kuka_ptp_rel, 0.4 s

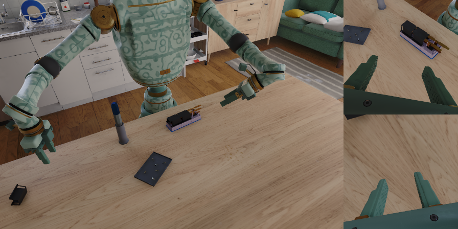R joints 35 63 -17 69 102 -115 -38, 433 -597 919, 1 1 -100, -91 42 0, 45. L joints 66 16 -44 47 144 -134 -69, 522 107 966, -45 -63 -64, -64 72 -26, 75. Torso joints 356. Base. Camera 1122 -408 1517, -71 31 -63, 44 90 -5

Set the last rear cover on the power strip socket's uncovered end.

R: PTP_REL {A1 -0.04, A2 0.05, A3 -0.01, A4 0.15, A5 0.05, A6 -0.03, A7 0.14}
SET_base({forward 0.1, left -83.0, turn_left 0.09})
